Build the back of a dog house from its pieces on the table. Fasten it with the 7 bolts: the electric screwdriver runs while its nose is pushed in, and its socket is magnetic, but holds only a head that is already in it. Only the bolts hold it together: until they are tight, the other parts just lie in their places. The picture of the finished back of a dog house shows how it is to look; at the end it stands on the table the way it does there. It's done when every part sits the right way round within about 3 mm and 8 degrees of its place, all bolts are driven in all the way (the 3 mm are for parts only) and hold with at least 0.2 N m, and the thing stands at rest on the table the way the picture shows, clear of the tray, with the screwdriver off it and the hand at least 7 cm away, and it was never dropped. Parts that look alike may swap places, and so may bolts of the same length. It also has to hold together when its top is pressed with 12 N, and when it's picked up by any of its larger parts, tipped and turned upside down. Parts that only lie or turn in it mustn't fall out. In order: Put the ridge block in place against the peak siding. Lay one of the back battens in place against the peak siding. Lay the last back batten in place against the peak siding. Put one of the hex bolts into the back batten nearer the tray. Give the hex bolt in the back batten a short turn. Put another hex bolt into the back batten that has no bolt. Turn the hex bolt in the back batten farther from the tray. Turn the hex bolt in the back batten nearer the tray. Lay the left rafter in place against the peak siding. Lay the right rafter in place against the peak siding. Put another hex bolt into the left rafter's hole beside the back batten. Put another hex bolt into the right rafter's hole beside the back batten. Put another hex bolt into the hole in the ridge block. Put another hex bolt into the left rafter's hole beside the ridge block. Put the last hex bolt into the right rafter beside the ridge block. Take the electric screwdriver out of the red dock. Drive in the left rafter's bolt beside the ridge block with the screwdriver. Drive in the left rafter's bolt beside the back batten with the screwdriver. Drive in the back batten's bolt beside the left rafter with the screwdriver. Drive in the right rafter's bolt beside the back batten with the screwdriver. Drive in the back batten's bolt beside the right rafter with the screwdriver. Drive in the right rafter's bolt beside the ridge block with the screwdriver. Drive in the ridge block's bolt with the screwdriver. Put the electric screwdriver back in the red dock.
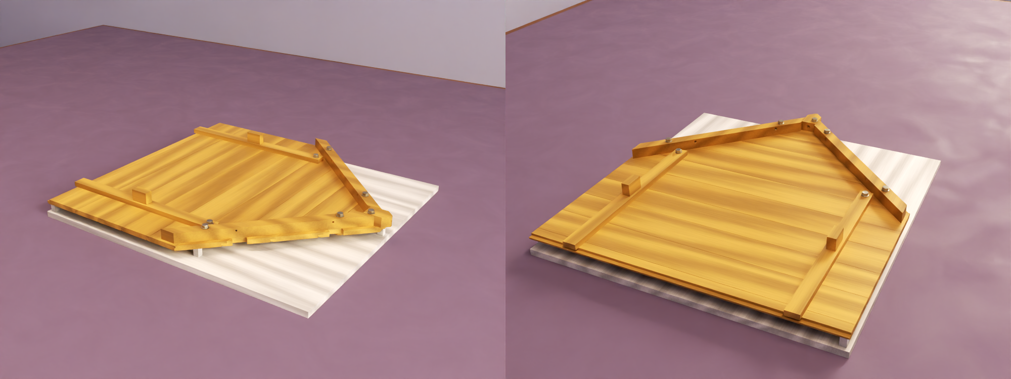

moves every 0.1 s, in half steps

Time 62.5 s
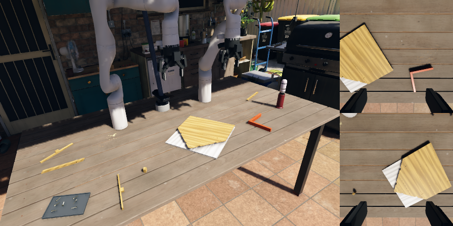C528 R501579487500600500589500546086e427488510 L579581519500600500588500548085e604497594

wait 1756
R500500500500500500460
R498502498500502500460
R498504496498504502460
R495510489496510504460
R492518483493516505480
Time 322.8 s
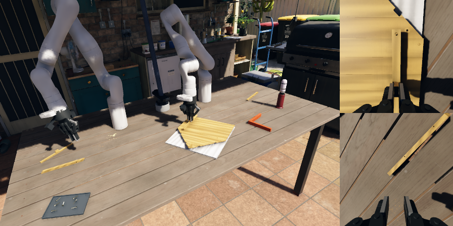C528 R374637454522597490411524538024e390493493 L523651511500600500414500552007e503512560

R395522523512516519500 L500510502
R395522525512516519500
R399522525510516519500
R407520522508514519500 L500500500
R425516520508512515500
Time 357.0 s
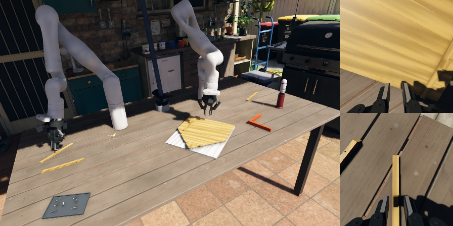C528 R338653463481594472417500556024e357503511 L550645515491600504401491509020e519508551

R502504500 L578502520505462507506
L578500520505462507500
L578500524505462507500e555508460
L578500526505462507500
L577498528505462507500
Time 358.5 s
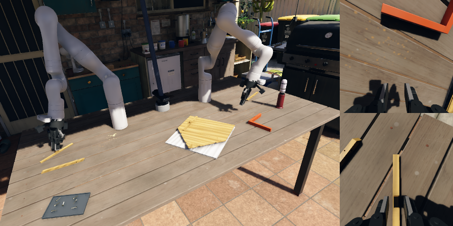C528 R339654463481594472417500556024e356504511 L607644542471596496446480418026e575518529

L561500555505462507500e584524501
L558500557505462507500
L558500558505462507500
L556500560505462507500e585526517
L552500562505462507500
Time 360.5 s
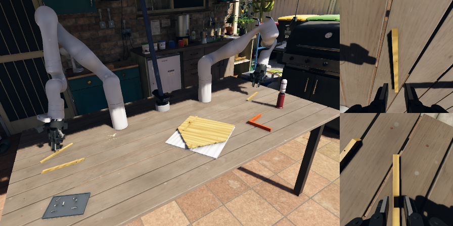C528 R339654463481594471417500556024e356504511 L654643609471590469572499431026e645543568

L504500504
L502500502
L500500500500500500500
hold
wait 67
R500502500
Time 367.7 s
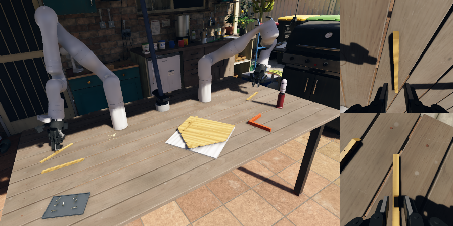C528 R339654463481594472417500556024e356504511 L654643610471591469572499431026e645543569

R500504500
R500508498
R500512498
R502514498
R500512500
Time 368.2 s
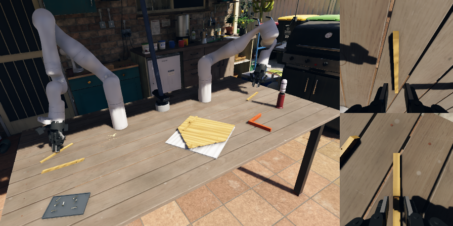C528 R339657463481594472417500556024e353506511 L654643610471591469572499431026e645543569

R500508500
hold
R502502502
hold
hold
R500500500500500500476
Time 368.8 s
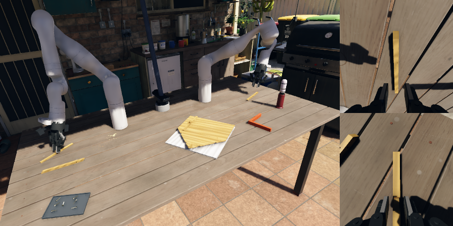C528 R339658463481594472417500556024e351507511 L654643610471591469572499431026e645543569

hold
hold
hold
hold
hold
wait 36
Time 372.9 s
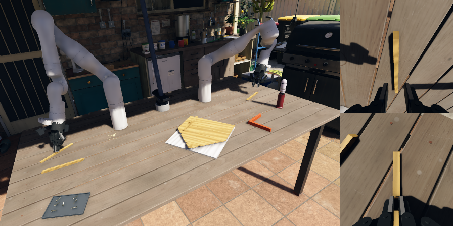C528 R339658463481594472417500556007e351507511 L654643610471591469572499431026e645543569

R500496500
R498492498
R498480498
R500466498
R503460490500496500500
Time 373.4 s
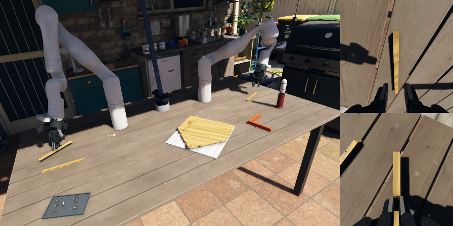C528 R339653463481594471417500556007e357503511 L654643610471591469572499431026e645543569

R511466475500490498500
R519480454500482498500
R529494433500474498500
R539504420498470498500
R550506413498466498500
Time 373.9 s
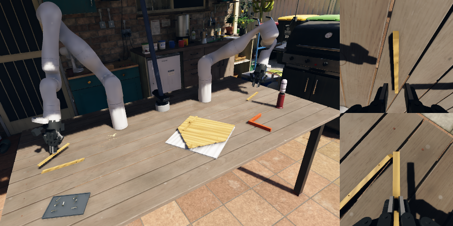C528 R346649446489594468407502537007e366500502 L654643610471591469572499431026e645543569

R558506410498464498500
R562504410498464498500
R565504416498464498500
R571502421496464498500
R578500426496464498500e519512452
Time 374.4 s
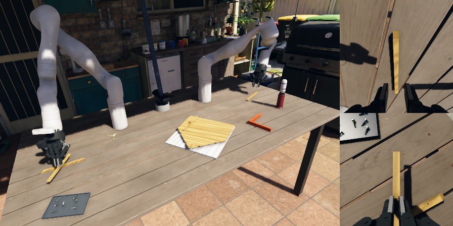C528 R363650425501594465400504507007e369503487 L654643610471591469572499431026e645543569

R582500428498466498500
R583502434498466498500
R587502439498464498500
R590502445498464498500
R594500450498466500500 L500500500
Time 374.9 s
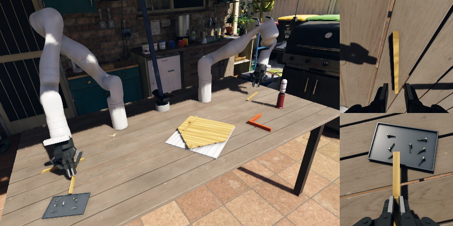C528 R389651406515593467404505471007e377507473 L654643610471591469572499431026e645543569

R593500456498466500500
R597500458500466498500
R600500464500466498500
R602498469498466500500
R605500475498466500500
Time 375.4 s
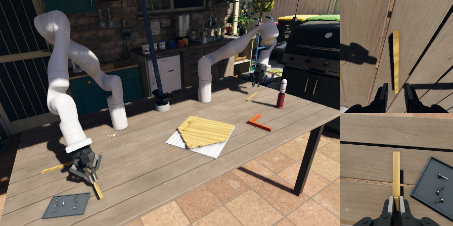C528 R417651396525593473418505442007e387510463 L654643610471591469572499431026e645543569

R605502481498466498500
R604500485498466498500
R608498491500468498500
R609498498500468500500
R606498501498468500500
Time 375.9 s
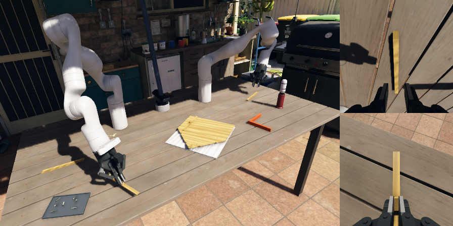C528 R446651393533592481440505420007e399513455 L654643610471591469572499431026e645543569

R606500505498466500500
R606498509498466500500
R605496517500468500500
R604496521500468500500
R604498525498468500500
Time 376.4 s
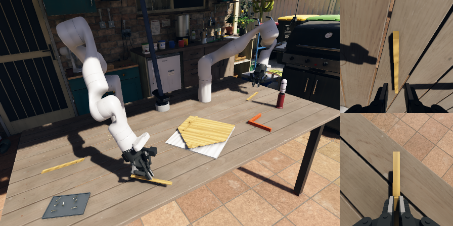C528 R475650398537592492467505406007e413517450 L654643610471591469572499431026e645543569

R600496529498468500500
R599496535498468500500
R600496541500466500500
R600496545500468500500
R594494546498468500500
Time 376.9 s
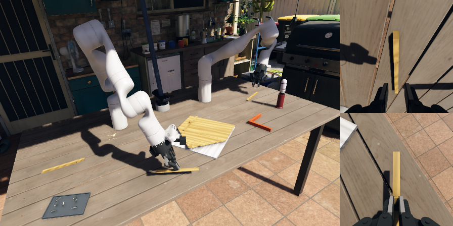C528 R502649409538592502497504400007e427520448 L654643610471591469572499431026e645543569

R591496552498468500500
R589498556498468500500e562512507
R588496560498468500500
R584494563500470502500
R581494569500470502500
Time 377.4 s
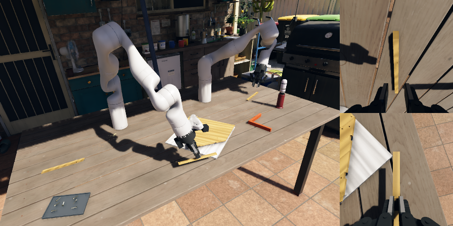C528 R526648425535593512527503404007e443524450 L654643610471591469572499431026e645543569

R579494575498468500500
R576496579498468500500
R574494578498468500500
R568494580498468502500
R564494581498470500500
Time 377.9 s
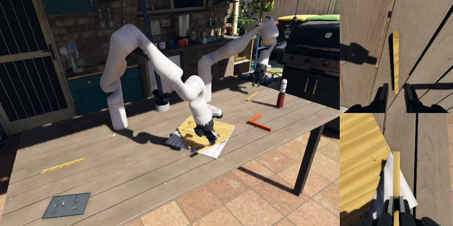C528 R546646447530593520554501416007e458527455 L654643610471591469572499431026e645543569

R563492587500470500500
R559492591500470500500
R555494590498470502500
R551494592498470500500
R545494591498470500500
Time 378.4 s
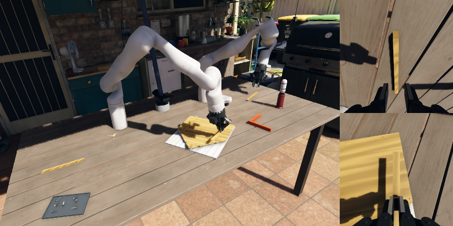C528 R561644472523594527576501435007e472530462 L654643610471591469572499431026e645543569

R538496580498474500500
R527502563498480500500
R515512544500486500500
R510520523500492500500
R503528508
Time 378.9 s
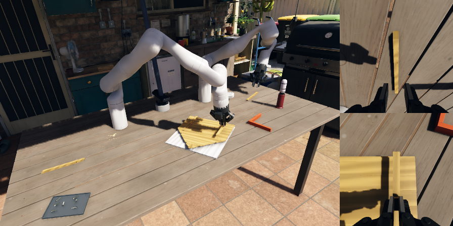C528 R566647485518594529584500446007e480534468 L654643610471591469572499431026e645543569

R500528502
R498522498
R500512498
R500508500
hold
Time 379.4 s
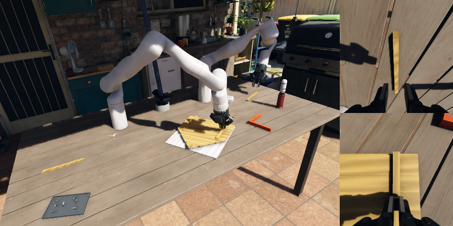C528 R566652485518594529584500446007e482536467 L654643610471591469572499431026e645543569

hold
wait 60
R500502500
R500504500
R500506500
R500504500
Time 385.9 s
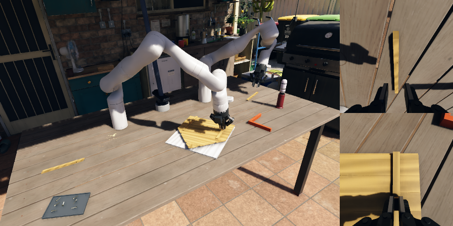C528 R566652485518594529584500446007e482536467 L654643610471591469572499431026e645543569

R500504500
hold
hold
hold
hold
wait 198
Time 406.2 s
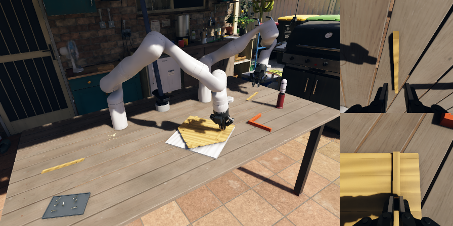C528 R566653485518594529584500446007e482537467 L654643610471591469572499431026e645543569

R500502500500500500514
R500502500500500500513
hold
hold
hold
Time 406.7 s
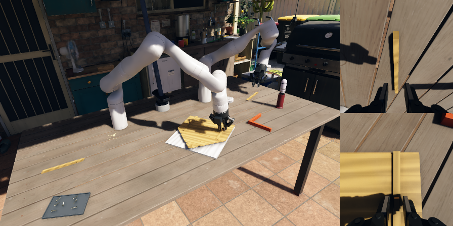C528 R566653485518594529584500446021e482537467 L654643610471591469572499431026e645543569

R502492498
R500484500
R500472500
R496464498
R491468491500506504500
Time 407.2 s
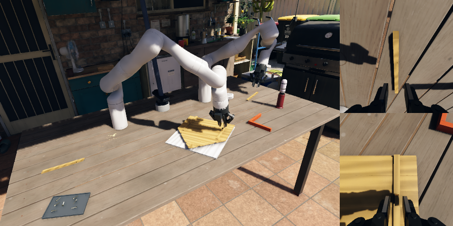C528 R565647485518594529584500446020e480534468 L654643610471591469572499431026e645543569

R483478486501512508500
R470494483503518512500
R461500474502526516500
R455502467502530520500
R451504469502532520494
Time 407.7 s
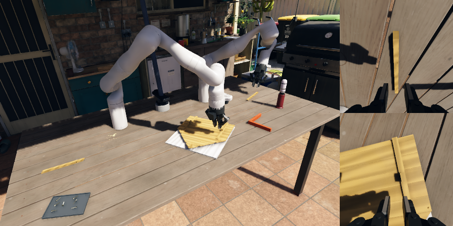C528 R556646478511596527569512429020e478530469 L654643610471591469572499431026e645543569

R449504466500534520500
R449502466500534520500
R451502469500532520505
R451504467498532522514
R449504466498532522500
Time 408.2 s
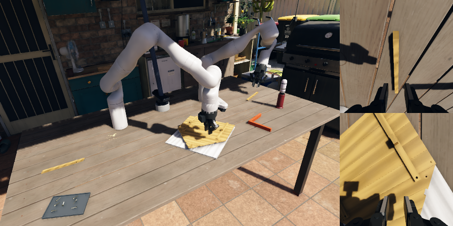C528 R544647469502597524543521412024e476527470 L654643610471591469572499431026e645543569

R451502467496532520490
R449502464496534520500
R451502467496534520500
R451502467494532519500
R451504469494532519500
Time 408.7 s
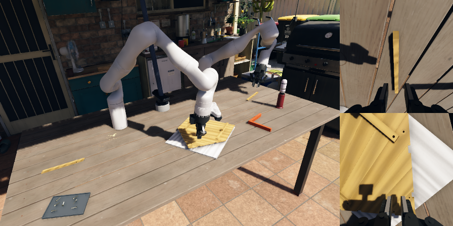C528 R528648458491597521506522403014e475526471 L654643610471591469572499431026e645543569

R451502469492534519500
R449502466492534517500e505496511
R451502467492532517500
R451504467490532519500
R451502469490532519500
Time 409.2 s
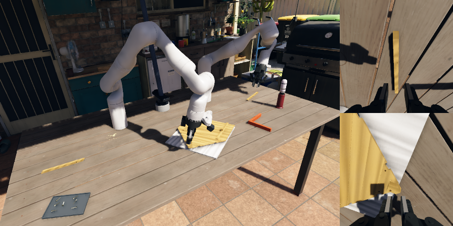C528 R515648449481596518473512405014e476525473 L654643610471591469572499431026e645543569

R449502468490532517500
R447502466488534517500
R449502466488532517500
R451500467486532517500
R449502466486532517500
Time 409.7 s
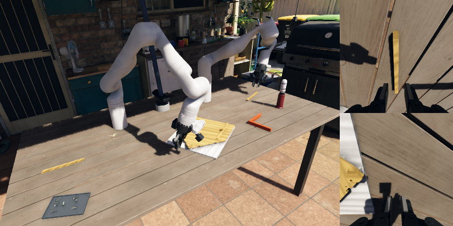C528 R500649440472595515444496418014e476525473 L654643610471591469572499431026e645543569

R449502468486532517500
R449502466486532517500
R451502467484532516500
R449502464482530516500
R449504466482530516500
